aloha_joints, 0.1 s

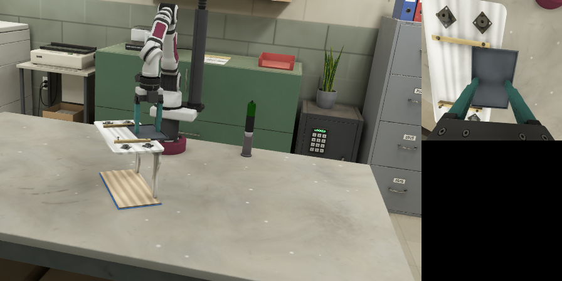R joints -6 22 97 -20 72 -52, 395 41 205, 0 0 -100, -61 79 0, 60. Camera 1778 473 669, -94 -15 -32, -19 98 9
[-0.101, 0.376, 1.700, -0.342, 1.251, -0.899, 0.75]

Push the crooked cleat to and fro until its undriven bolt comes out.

[-0.101, 0.377, 1.701, -0.342, 1.251, -0.899, 0.75]
